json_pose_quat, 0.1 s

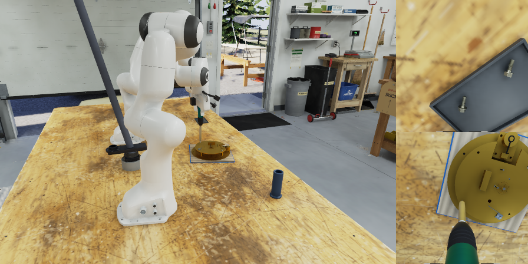R 382 88 216, 4 1 -100, 0 -100 -1, 30. L 557 564 51, 0 0 -100, -69 -72 0, 11. Camera -75 -1236 654, 29 88 -37, 95 -32 0
{"right": {"position": [0.382, 0.088, 0.216], "rotation": [0.006, -1.000, 0.001, -0.019], "gripper": 0.030}, "left": {"position": [0.557, 0.564, 0.051], "rotation": [0.000, -0.928, 0.372, 0.001], "gripper": 0.011}}

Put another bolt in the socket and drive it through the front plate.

{"right": {"position": [0.381, 0.086, 0.209], "rotation": [0.001, -1.000, 0.001, -0.016], "gripper": 0.001}, "left": {"gripper": 0.021}}
